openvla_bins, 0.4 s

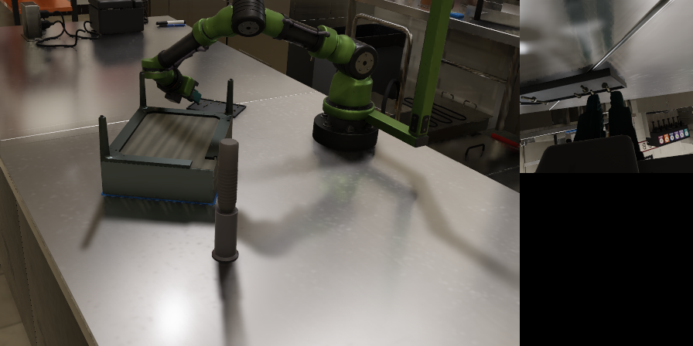R -188 -217 1694, 36 21 91, -88 -26 41, 10. Camera 604, 5 -89 -44

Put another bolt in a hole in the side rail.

132 127 135 128 128 128 28
